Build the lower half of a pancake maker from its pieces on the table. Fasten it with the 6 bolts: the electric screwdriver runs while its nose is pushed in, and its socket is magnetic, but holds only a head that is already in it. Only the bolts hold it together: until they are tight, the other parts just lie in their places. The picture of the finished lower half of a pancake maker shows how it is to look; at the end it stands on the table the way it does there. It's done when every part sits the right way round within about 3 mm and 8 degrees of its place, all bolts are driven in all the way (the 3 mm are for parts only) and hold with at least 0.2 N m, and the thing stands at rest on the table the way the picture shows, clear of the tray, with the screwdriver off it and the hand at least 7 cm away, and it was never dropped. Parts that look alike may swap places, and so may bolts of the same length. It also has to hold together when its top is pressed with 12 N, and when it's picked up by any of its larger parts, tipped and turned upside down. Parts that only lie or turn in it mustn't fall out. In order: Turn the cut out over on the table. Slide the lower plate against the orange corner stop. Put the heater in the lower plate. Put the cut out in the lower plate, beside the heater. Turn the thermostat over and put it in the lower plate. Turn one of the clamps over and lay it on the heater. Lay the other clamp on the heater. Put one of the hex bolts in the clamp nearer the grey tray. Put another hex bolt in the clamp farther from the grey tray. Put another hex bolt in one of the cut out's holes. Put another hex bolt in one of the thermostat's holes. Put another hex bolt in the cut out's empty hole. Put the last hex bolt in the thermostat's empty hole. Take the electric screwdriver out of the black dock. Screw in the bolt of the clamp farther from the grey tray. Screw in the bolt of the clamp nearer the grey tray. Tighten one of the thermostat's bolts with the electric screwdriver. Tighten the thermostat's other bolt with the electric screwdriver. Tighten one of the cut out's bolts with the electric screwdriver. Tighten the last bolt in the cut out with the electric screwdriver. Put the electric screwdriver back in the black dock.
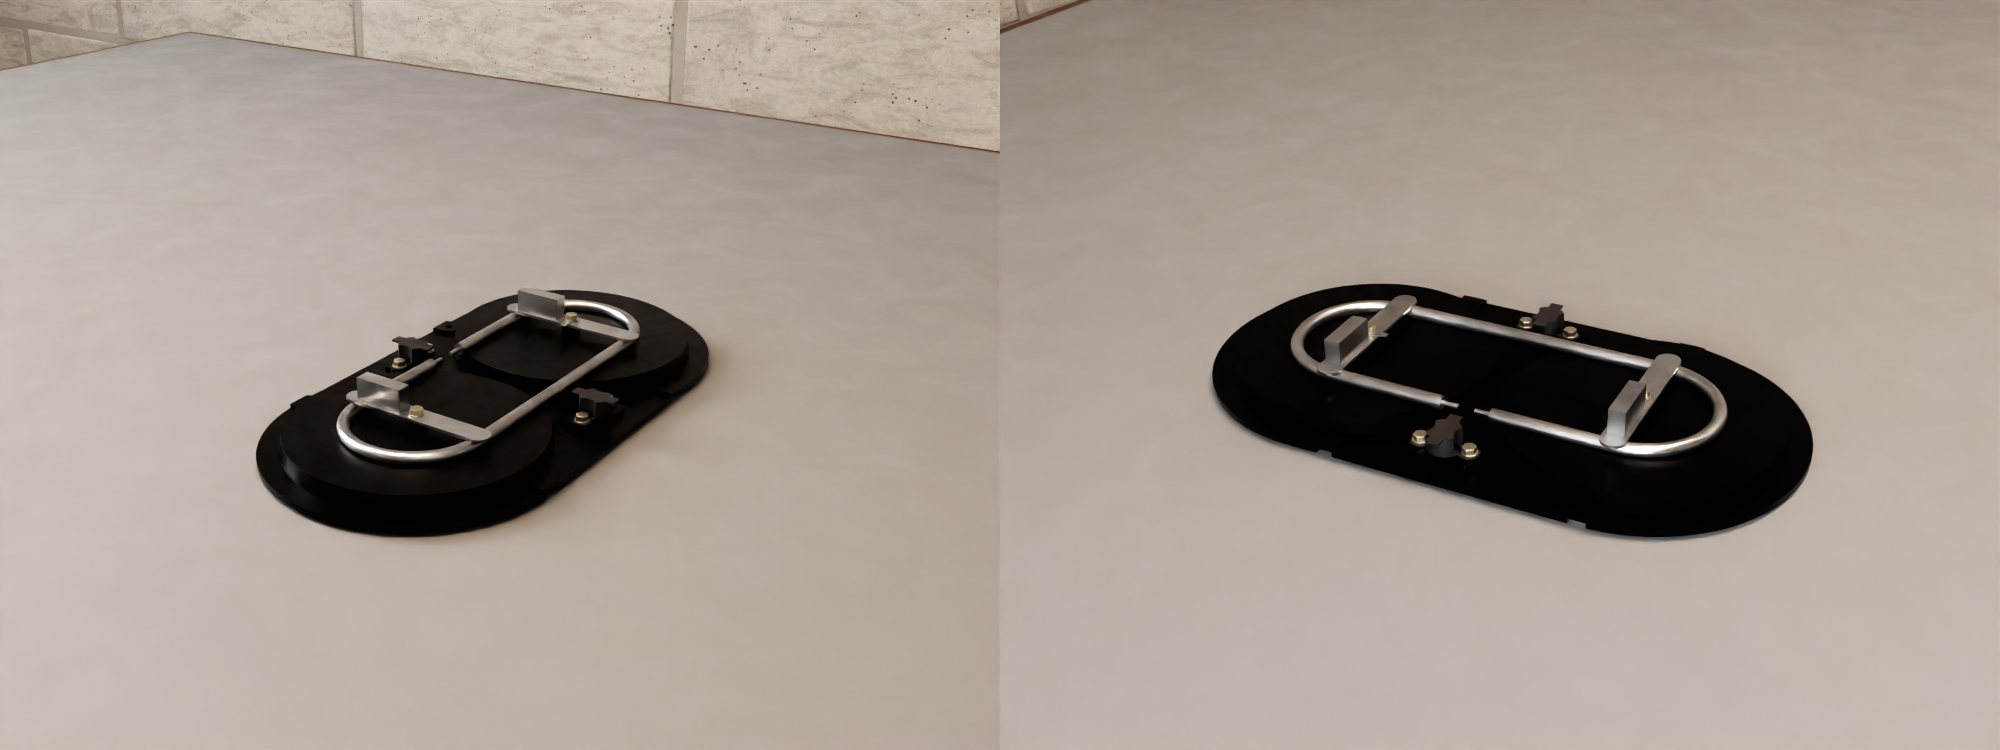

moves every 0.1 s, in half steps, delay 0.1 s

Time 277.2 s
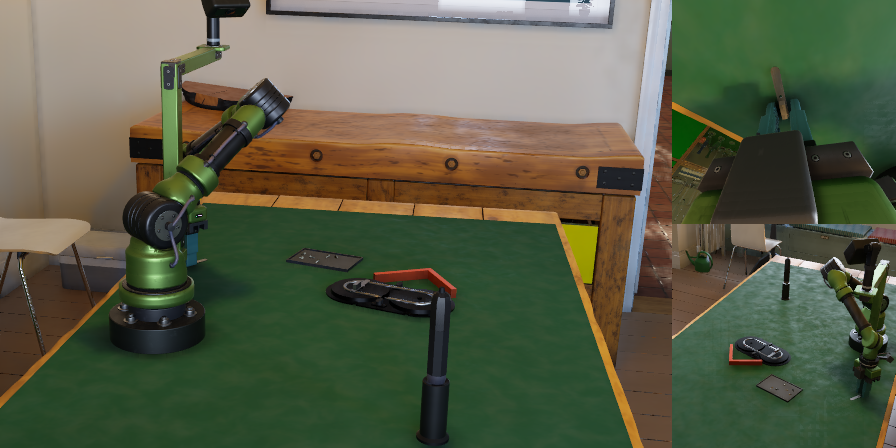C517 R422671740500600500571500430020e468574691

R500500500500500500480
hold
hold
hold
hold
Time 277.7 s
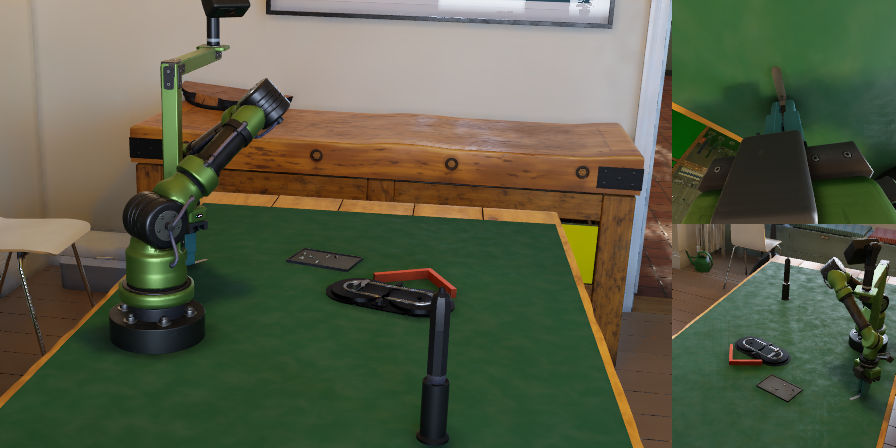C517 R422671740500600500571500430006e468574691

hold
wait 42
R500498500
R499490503
R500480504e504496494
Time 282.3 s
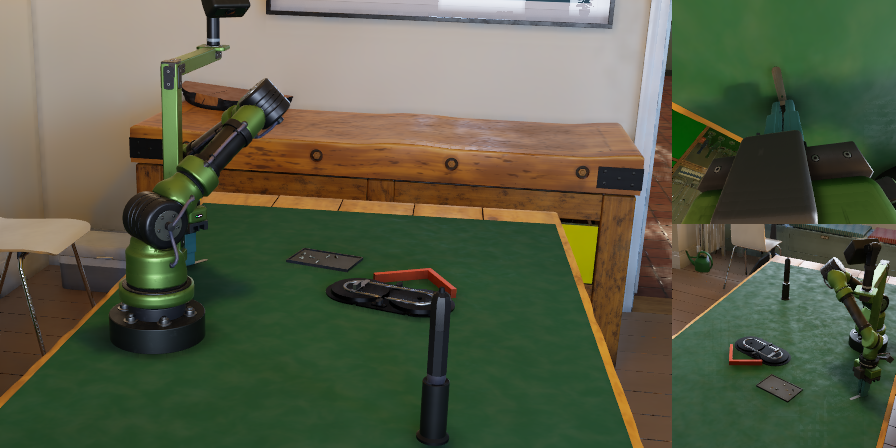C517 R422671739500600500571500430006e468574691

R503466501
R508454498
R526456494500498500500
R548466489500496500500
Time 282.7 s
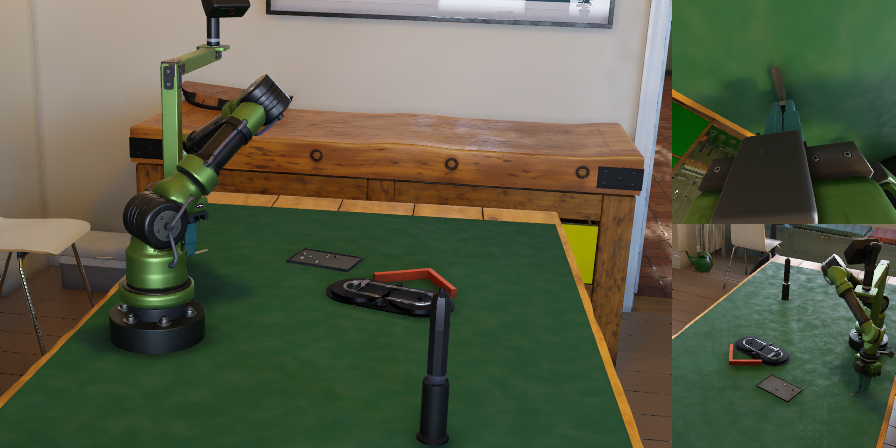C517 R423664740500600500571500430006e468571688

R574482483500494500500
R594494480500494500500e539496442
R604498477498494501500
R603498474499492498500
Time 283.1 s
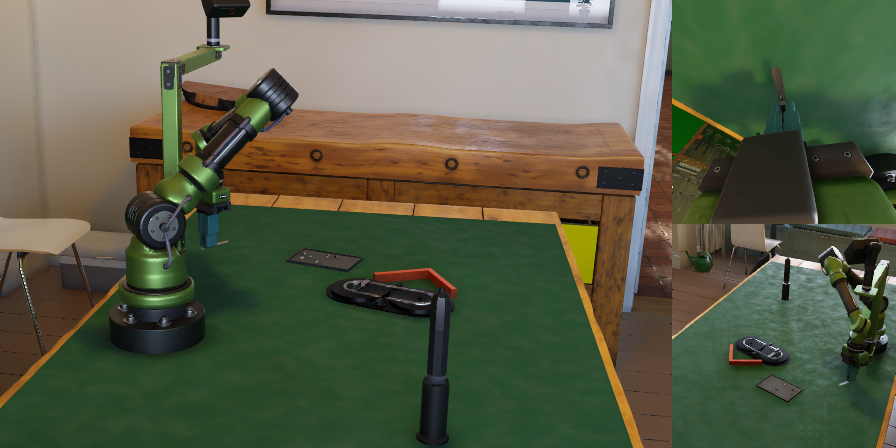C517 R438659737500600500574500433006e474568677

R603498465499492498500e527498436
R601500457500492500500
R598500454500494500500
R592498452499494498500e515498438
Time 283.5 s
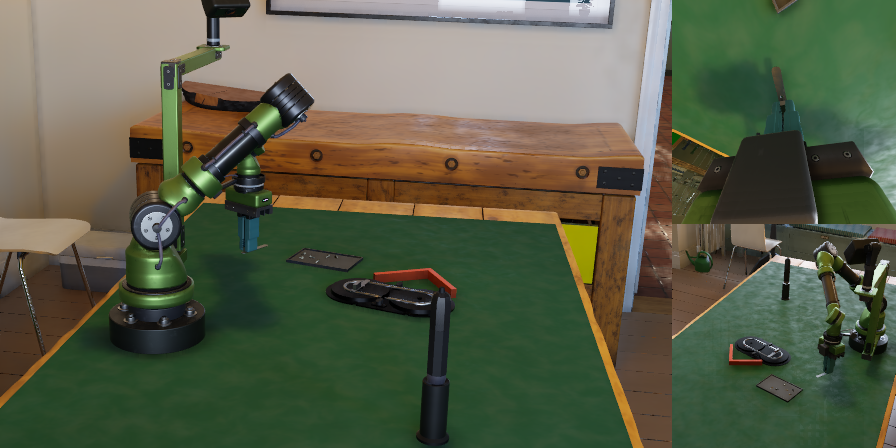C517 R460659730500600500578500437006e480568663

R589500449499492498500
R589502445499492498500
R592502441499494498500
R593500443500494500500e508508441
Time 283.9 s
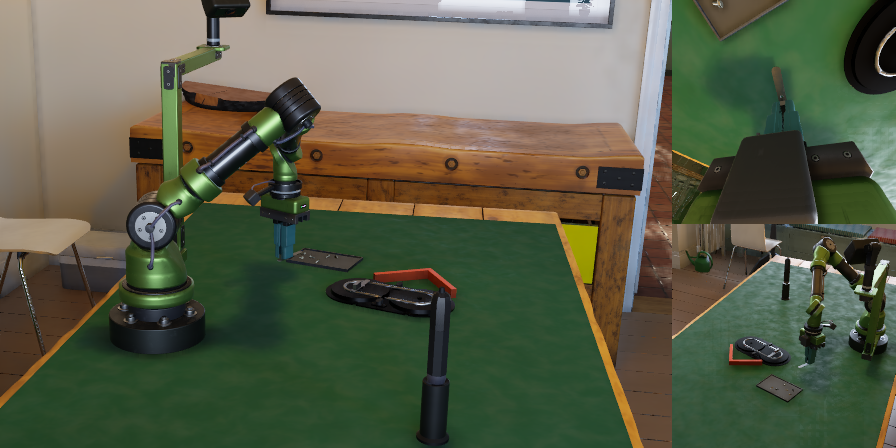C517 R479659719500600500581500441006e483567649

R593500445500492500500
R595498444500492500500
R596498446499492498500e506514462
R598498449499492498500
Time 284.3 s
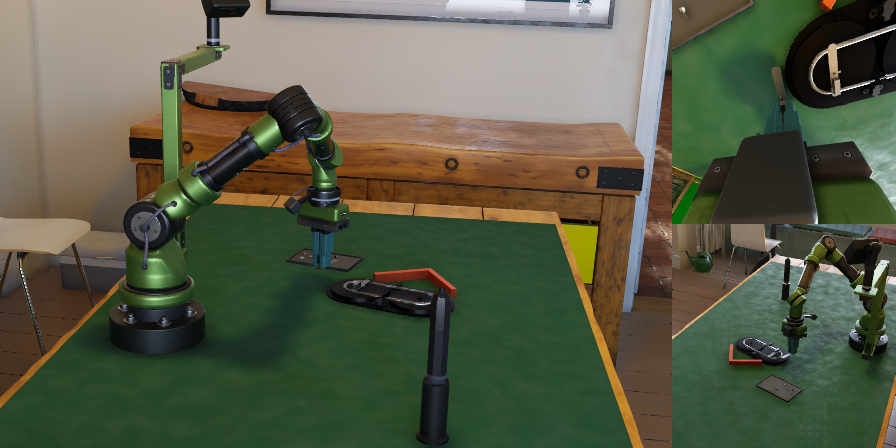C517 R499659707500600500584500446006e484569637

R599498451499492498500
R600498450500492500500
R597500452500492500500e516528486
R593500454499492498500
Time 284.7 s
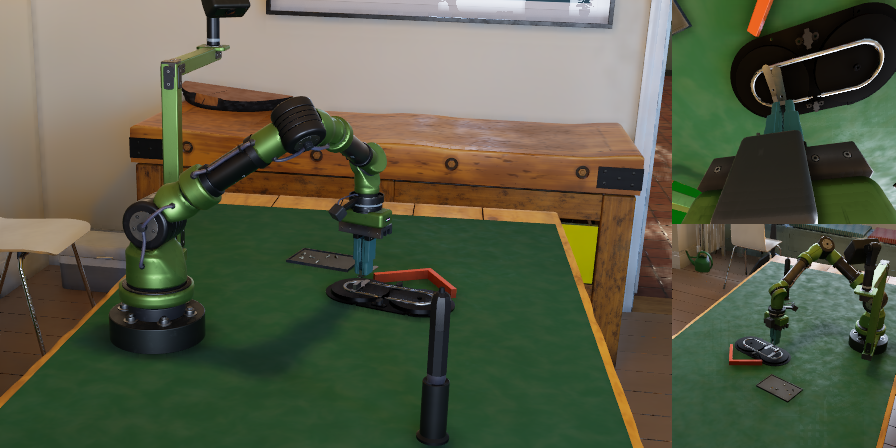C517 R521659696500600500587500451006e486573632

R588502456499492498500
R579506461499494498500
R557518471499496498500
R536528483
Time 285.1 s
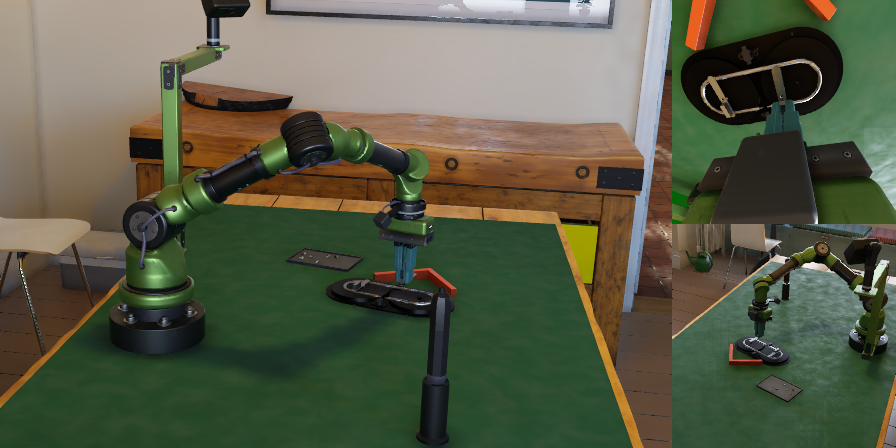C517 R539659687500600500590500455006e490579631

R516528492500498500500e513524498
R504520498
R498510501
hold
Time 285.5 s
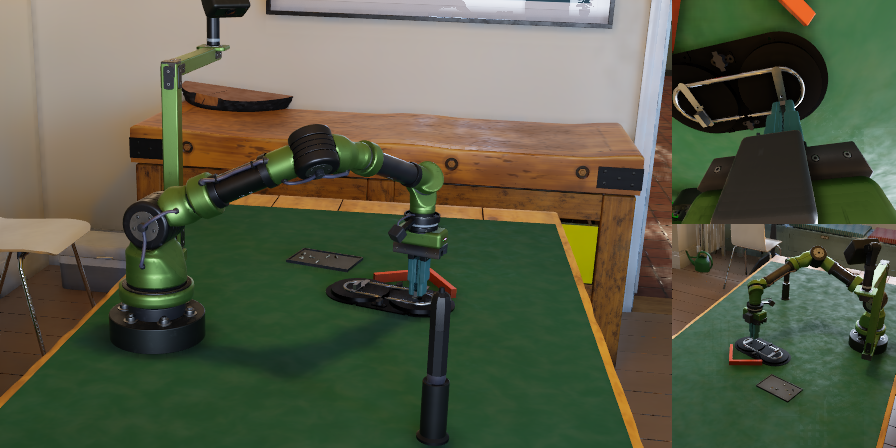C517 R544664685500600500590500457006e493583631

hold
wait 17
R500502500
R501504502
R499506503
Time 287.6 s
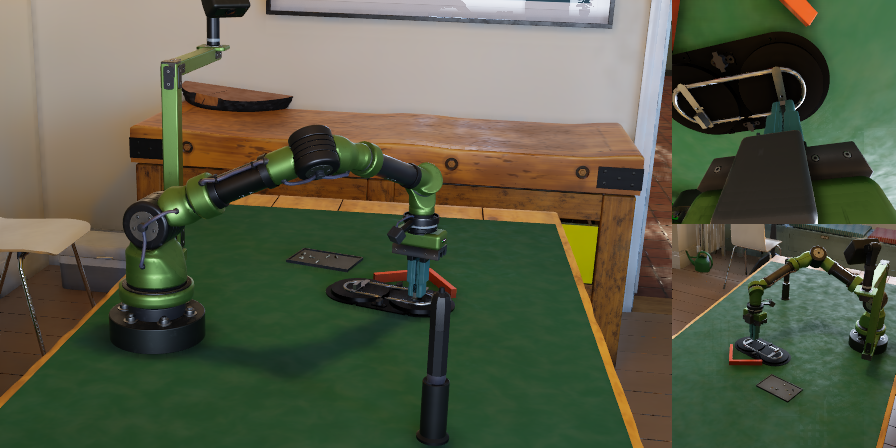C517 R544665685500600500590500457006e493583631

R498506501
R499506498
R499506498
hold
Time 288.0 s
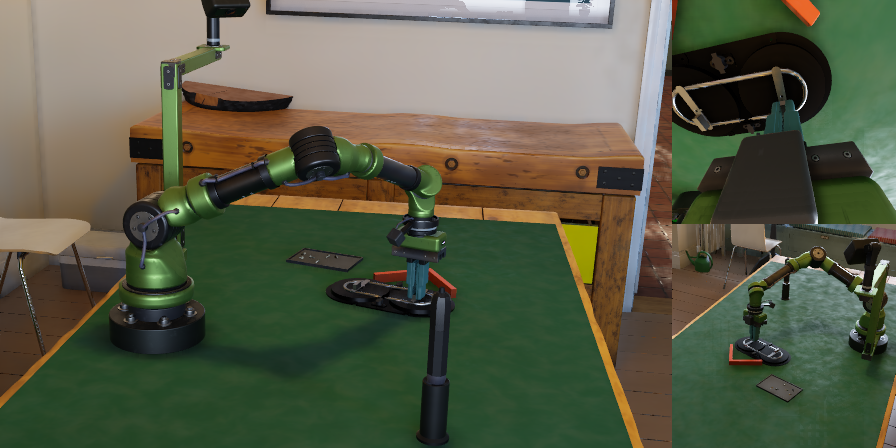C517 R544666685500600500590500457006e493584631

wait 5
R500500500500500500515
R500500500500500500508
hold
hold
hold
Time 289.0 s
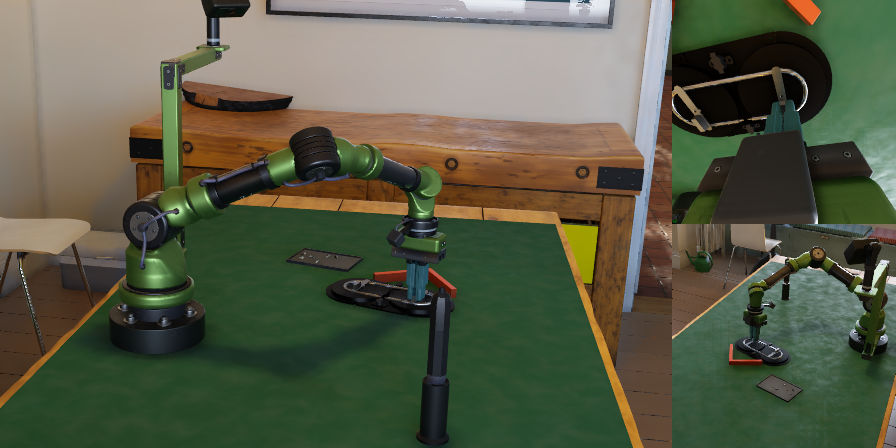C517 R544666685500600500590500457006e493584631

hold
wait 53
R499492498
R500484500
R496472511
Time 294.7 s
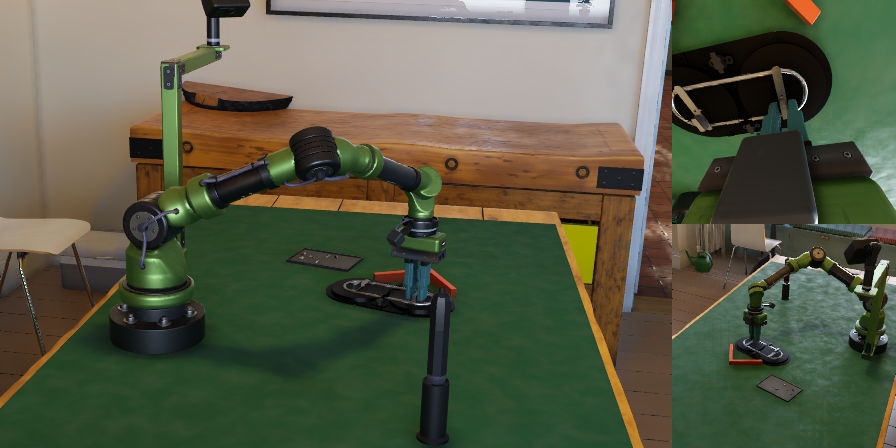C517 R543666685500600500590500457014e493584631

R490466527
R476472551
R462484573500498500500e501494535
R453496588
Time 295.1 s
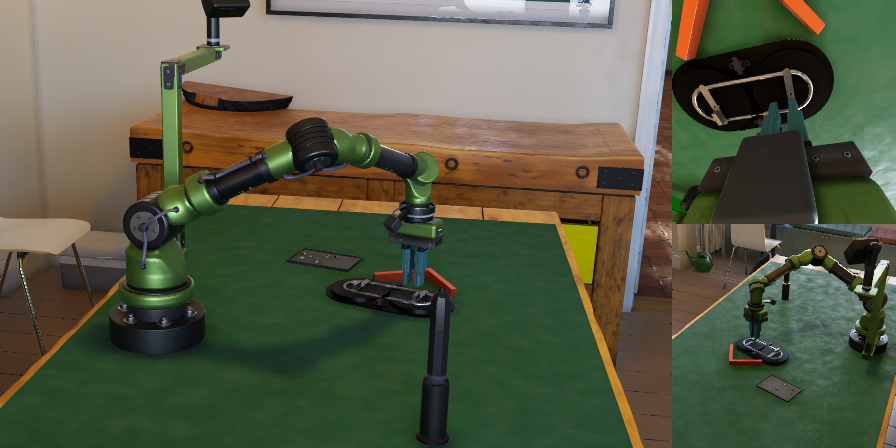C517 R541660690500600500590500457014e492580634

R453502593500498500500
R448500595
R443498595500498500503
R444498597e500508562
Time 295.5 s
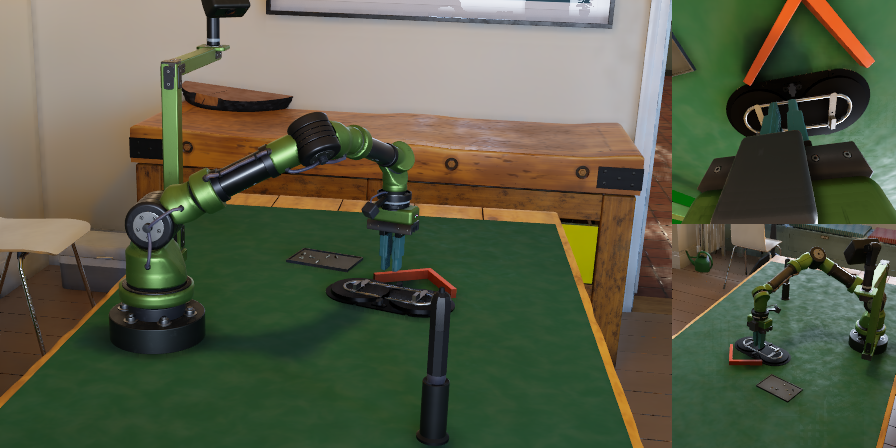C517 R531659710500600500591500458014e492580646

R449500597500498500500
R449502599
R450502601502498499497
R448502600
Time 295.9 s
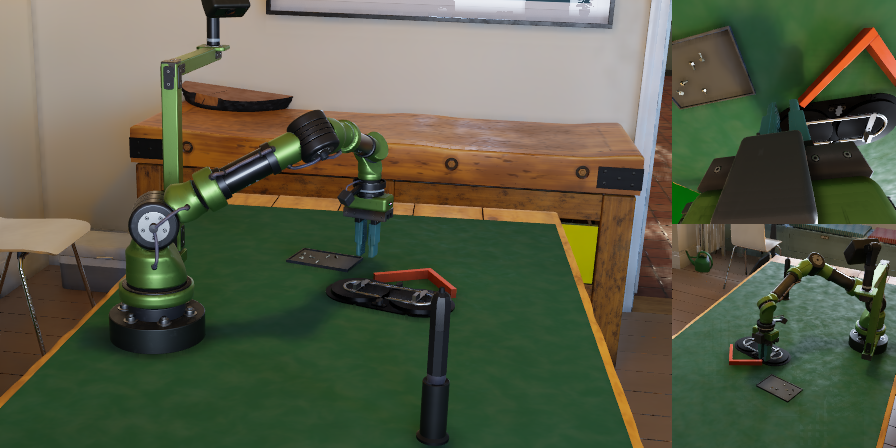C517 R519659731500600499591500459017e491582661

R449500597500498500500e482526579
R453502588
R461506576
R475508550502498499500
